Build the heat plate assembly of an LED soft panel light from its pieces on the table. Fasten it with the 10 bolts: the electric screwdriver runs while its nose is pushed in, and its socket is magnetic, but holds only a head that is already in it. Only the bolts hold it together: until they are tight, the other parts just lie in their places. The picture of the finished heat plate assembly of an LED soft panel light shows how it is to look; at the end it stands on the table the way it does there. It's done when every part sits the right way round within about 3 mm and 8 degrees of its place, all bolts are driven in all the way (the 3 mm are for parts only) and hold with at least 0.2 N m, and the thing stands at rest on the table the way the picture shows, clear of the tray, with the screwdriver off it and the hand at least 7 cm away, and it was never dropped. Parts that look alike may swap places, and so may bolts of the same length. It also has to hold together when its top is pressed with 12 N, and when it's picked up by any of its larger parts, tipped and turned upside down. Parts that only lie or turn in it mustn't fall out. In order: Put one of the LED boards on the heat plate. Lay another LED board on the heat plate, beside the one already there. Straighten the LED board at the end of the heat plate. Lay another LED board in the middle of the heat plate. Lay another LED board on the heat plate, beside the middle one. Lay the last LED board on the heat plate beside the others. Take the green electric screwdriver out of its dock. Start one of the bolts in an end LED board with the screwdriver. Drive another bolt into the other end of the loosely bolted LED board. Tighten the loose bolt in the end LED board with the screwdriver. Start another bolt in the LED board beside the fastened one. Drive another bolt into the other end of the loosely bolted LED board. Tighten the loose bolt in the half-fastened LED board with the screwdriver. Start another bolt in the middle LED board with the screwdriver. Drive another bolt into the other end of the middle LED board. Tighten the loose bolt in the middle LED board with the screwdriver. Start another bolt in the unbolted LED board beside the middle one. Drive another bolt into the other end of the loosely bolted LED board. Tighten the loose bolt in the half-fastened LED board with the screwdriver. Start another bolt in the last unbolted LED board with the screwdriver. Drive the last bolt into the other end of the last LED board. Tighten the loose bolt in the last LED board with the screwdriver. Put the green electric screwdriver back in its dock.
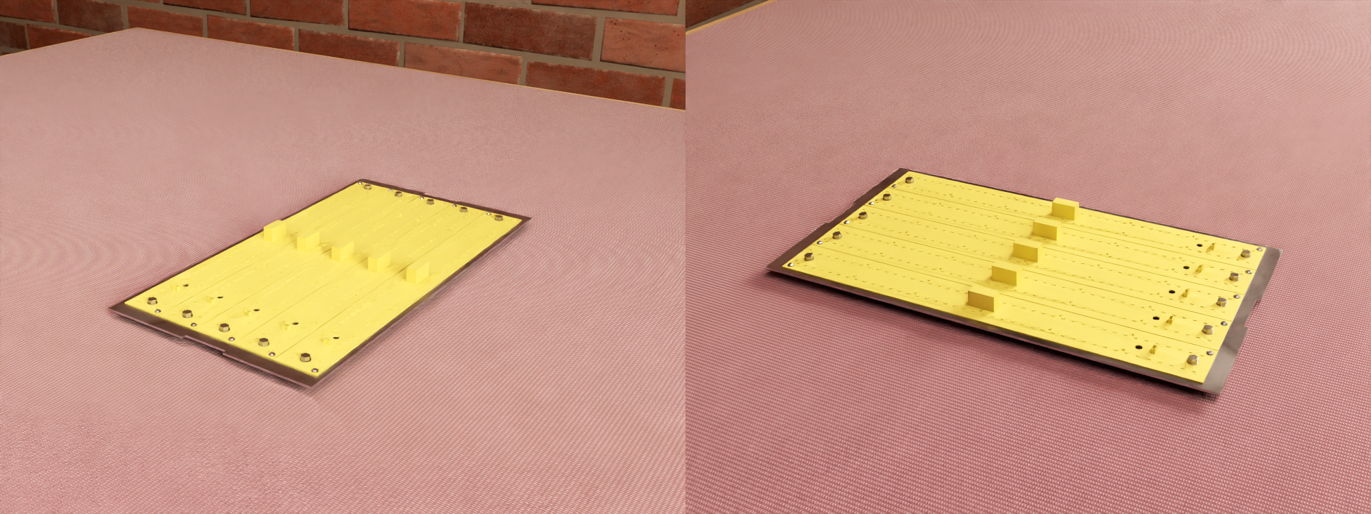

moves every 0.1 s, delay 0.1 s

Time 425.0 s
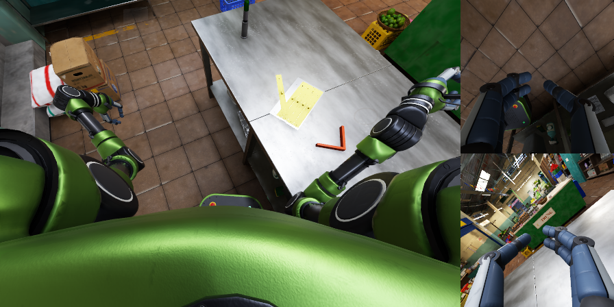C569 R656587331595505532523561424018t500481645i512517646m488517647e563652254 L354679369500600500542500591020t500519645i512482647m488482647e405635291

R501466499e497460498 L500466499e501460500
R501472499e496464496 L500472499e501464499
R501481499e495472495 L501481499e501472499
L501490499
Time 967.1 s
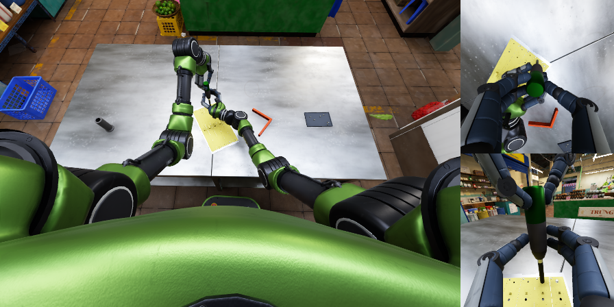C570 R470676400454499589589498546026t500479646i512522647m488522647e540644283 L469660402499600501554500584019t500517642i512482645m488481645e452635306

R501499499
hold
hold
hold
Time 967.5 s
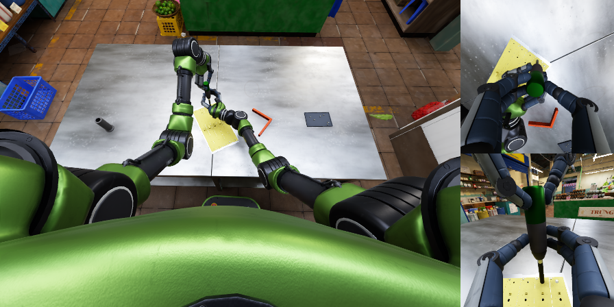C570 R470675400454499589589498546023t500480645i512521646m488521647e540644283 L469660402499600501554500584019t500517642i512482645m488481645e452635306

hold
hold
hold
hold
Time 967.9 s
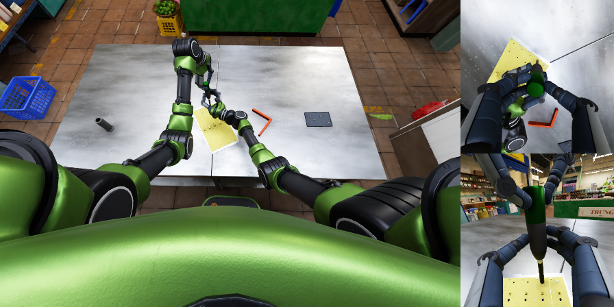C570 R470675400454499589589498546023t500480645i512521646m488521647e540644283 L469660402499600501554500584019t500517642i512482645m488481645e452635306

hold
hold
hold
hold
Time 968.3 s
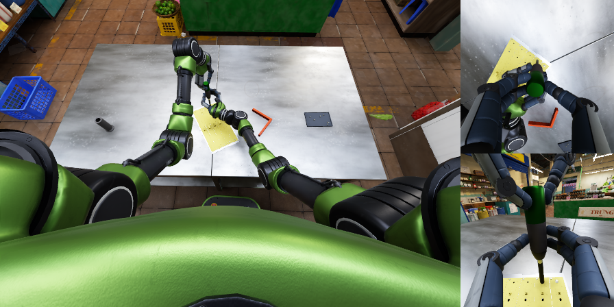C570 R470675400454499589589498546023t500480645i512521646m488521647e540644283 L469660402499600501554500584019t500517642i512482645m488481645e452635306

hold
hold
hold
hold
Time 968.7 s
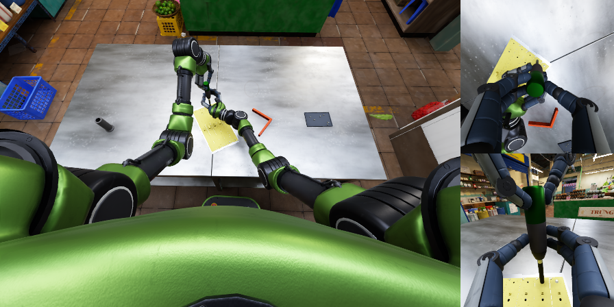C570 R470675400454499589589498546023t500480645i512521646m488521647e540644283 L469660402499600501554500584019t500517642i512482645m488481645e452635306

hold
hold
Lt500476489
hold
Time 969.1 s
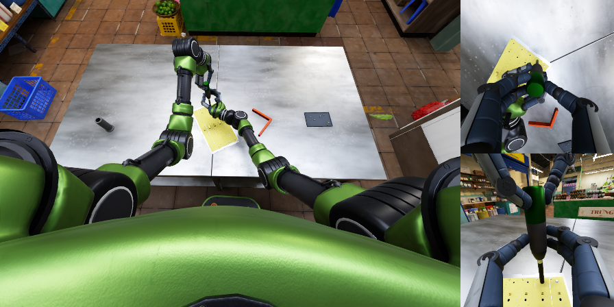C570 R470675400454499589589498546023t500480645i512521646m488521647e540644283 L469660402499600501554500584019t500517642i512482645m488481645e452635306

hold
hold
hold
hold
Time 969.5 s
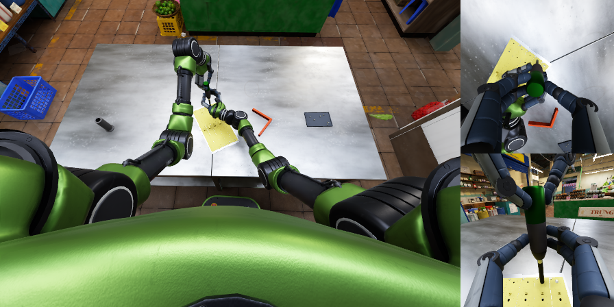C570 R470675400454499589589498546023t500480645i512521646m488521647e540644283 L469660402499600501554500584019t500517642i512482645m488481645e452635306

hold
hold
hold
Li500519493
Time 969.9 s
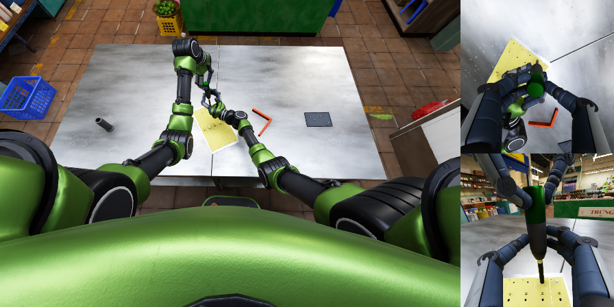C570 R470675400454499589589498546023t500480645i512521646m488521647e540644283 L469660402499600501554500584019t500517642i512482645m488481645e452635306

hold
hold
hold
hold
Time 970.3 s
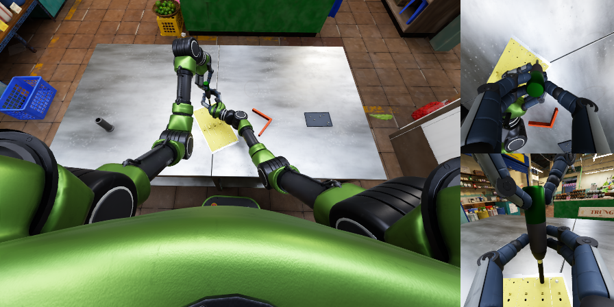C570 R470675400454499589589498546023t500480645i512521646m488521647e540644283 L469660402499600501554500584019t500517642i512482645m488481645e452635306

hold
hold
hold
hold
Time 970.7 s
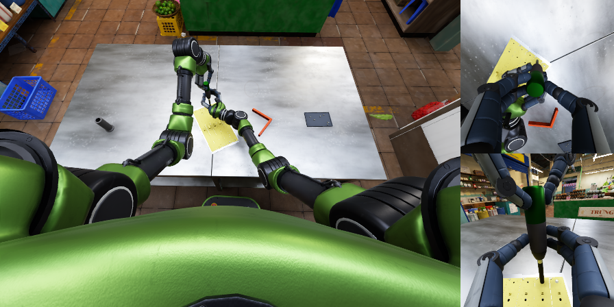C570 R470675400454499589589498546023t500480645i512521646m488521647e540644283 L469660402499600501554500584019t500517642i512482645m488481645e452635306

hold
hold
hold
hold
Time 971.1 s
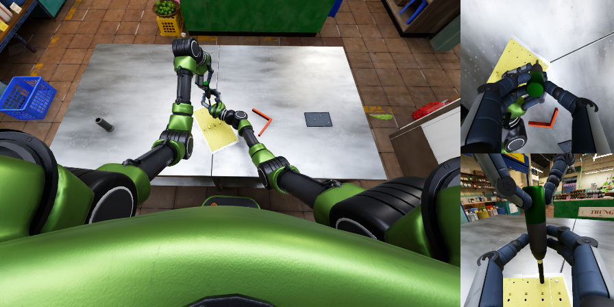C570 R470675400454499589589498546023t500480645i512521646m488521647e540644283 L469660402499600501554500584019t500517642i512482645m488481645e452635306

hold
hold
hold
hold
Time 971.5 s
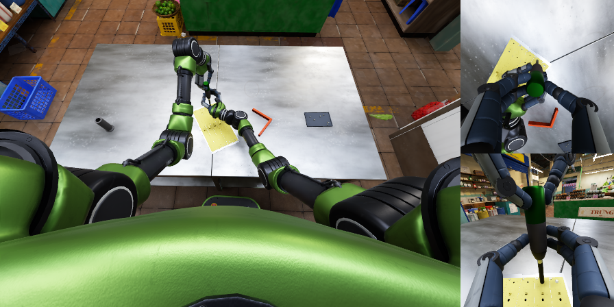C570 R470675400454499589589498546023t500480645i512521646m488521647e540644283 L469660402499600501554500584019t500517642i512482645m488481645e452635306

hold
hold
hold
hold
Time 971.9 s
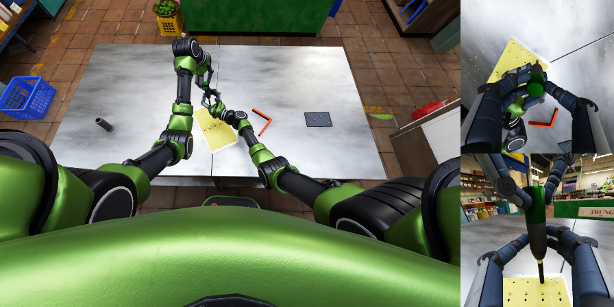C570 R470675400454499589589498546023t500480645i512521646m488520647e540644283 L469660402499600501554500584020t500518643i512482645m488481645e452635306

hold
Lm500524489
hold
hold
hold
hold
hold
hold
hold
Ri500482494
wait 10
Lt500483493i500513495m500517493
Lt500495499i500504499m500505499
Lt500501500i500499500m500499500
Lt500502500i500498500m500498500
Lt500503500i500497500m500497500
Rt500520492 Lt500504500i500495500m500496500
Lt500513502i500488501m500489501
Lt500511502m500491501
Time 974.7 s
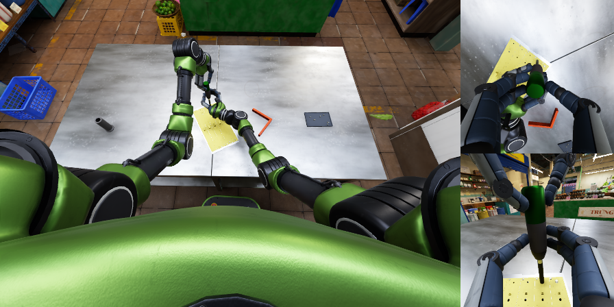C570 R470675400454499589589498546023t500480645i512521646m488520647e540644283 L469660402499600501554500584027t500522643i512478645m488477645e452635306

Lt500508502
Lt500504501
L500497499m500498500
L500488499
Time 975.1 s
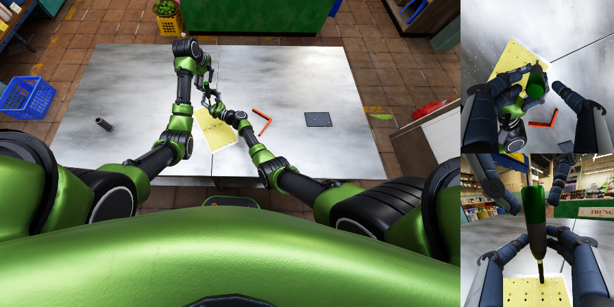C570 R470675400454499589589498546023t500480645i512521646m488520647e540644283 L469660402499600501554500584048t500533645i512468646m488468646e452635306

R499499498501500499500 L500476500
R492500495504500493500 L500464501503500499500
R486500492507500486500 L500456502506500499500
R481501489510500481500 L501453502508500499500
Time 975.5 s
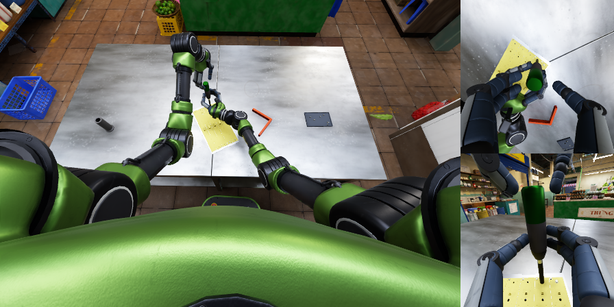C570 R469675399454499589589496546023t500480645i512521646m488520647e540645282 L469654402500600501554499584050t500534645i512468646m488467646e452634308

R480503488511500479500 L501455502509500499500
R480504488511500479500 L502461502509500499500
R481505489510500481500 L502469502508500499500
R487502492507500487500 L501481501
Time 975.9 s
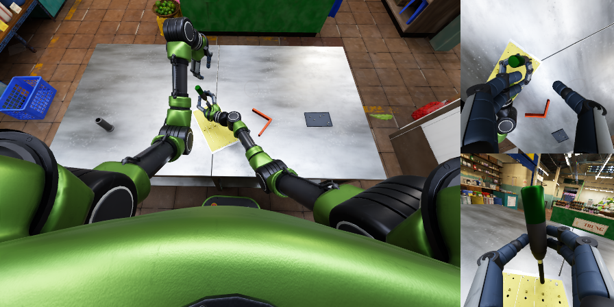C570 R463677396454499589585470544023t500480645i512520646m488520647e538646280 L469639403501599512554490584050t500534645i512468646m488467646e452632310

R492499495
R495494497
R496492497
R497493497
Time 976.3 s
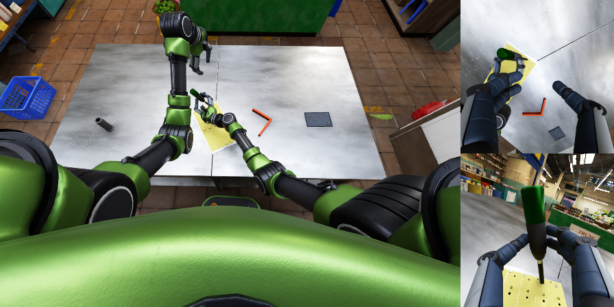C570 R459677394454499589580458542023t500480645i512520646m488520647e537646278 L470634404502599516554486583050t500534645i512468646m488467646e452631310

hold
hold
hold
hold
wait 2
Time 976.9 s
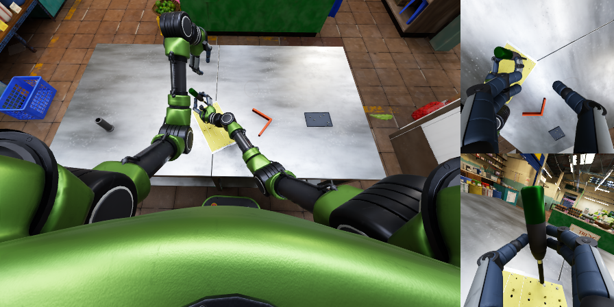C570 R458676394453499588581458542023t500480645i512520646m488520647e537646277 L470634404502599516554486583050t500534645i512468646m488467646e452631310

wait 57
Ri500483493
hold
hold
Ri500483494
hold
hold
hold
hold
hold
hold
hold
hold
hold
hold
hold
hold
hold
hold
hold
hold
hold
hold
Rt500521491
hold
hold
hold
hold
hold
Ri500484494
hold
hold
hold
hold
hold
hold
hold
hold
hold
hold
hold
R501495498 L503499495501501500500
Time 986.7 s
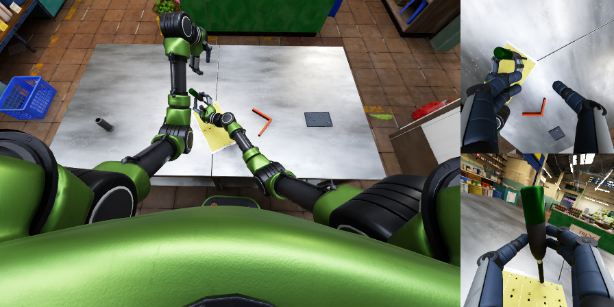C570 R458676394453499588581458542023t500480645i512520646m488520646e537646277 L470634404502599516554486583050t500534645i512468646m488467646e452631310

R504486497 L507498485501503500500
R509480490499499502500 L512498473501506500500
R520482478497498505500 L517497461501509501500
R529487465495497507500 L521498451501511501500
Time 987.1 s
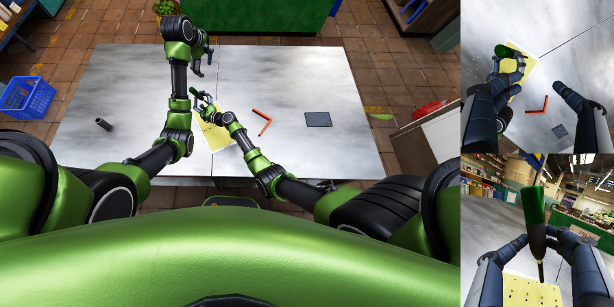C570 R460672392453499588581459543023t500480645i512520646m488520646e538647275 L472634398502599517557485581050t500534645i512468646m488467646e453633307

R535491454494496509500 L525499445501513501500
R537492450494496510500 L527501442500513501500
R538494448494495510500 L528501441500514501500
R539495449494496510500 L527500440500514501500
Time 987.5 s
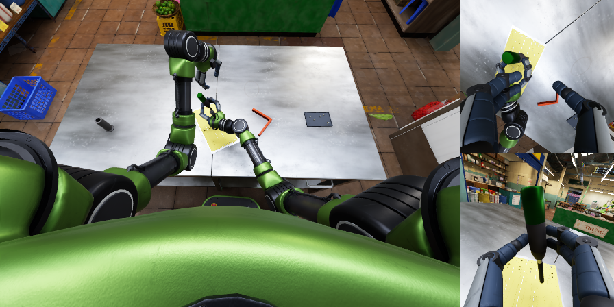C570 R471669377449501586582471549023t500480645i512520646m488520646e547653261 L480634381503598518568485571050t500534645i512468646m488467646e454640298

R539496450494495510500 L527498440500514500500
R539496450494496510500 L527496440500514500500
R540496449495496511500 L526496442500513500500
R540496450495496510500 L524497446501512501500
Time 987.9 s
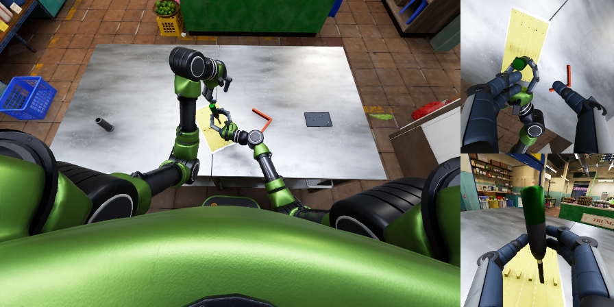C569 R484668361445502583582484555023t500480645i512520646m488520646e555655244 L489634361506598518579484559050t500534645i512468646m488467646e456646287

R538496453495496510500 L521500452500511501500
R533497460495496509500 L518501459500510500500
R527502468496497507500 L515501466500508500500
R520507477497498505500 L511500474500506500500
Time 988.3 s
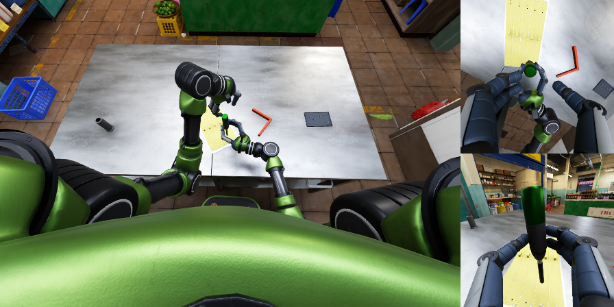C569 R495667347441501581581495559023t500480645i512520646m488520646e558654228 L496634347507598518586485550050t500534645i512468646m488467646e457650279

R512512487499499503500 L506499484
R506512494
R502509498i500484495
L500500499
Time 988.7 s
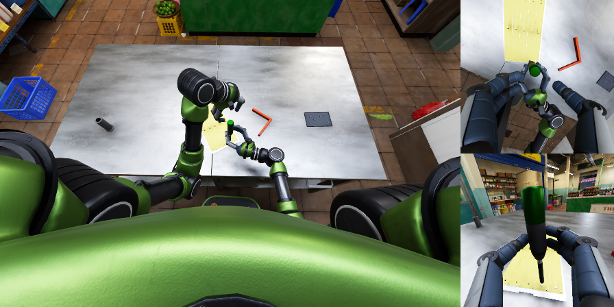C569 R501671341439500580580500561023t500480645i512520646m488520646e558654223 L499634341508598518588485545050t500534645i512468646m488467646e458651276

hold
hold
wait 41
R499499499
R498501499
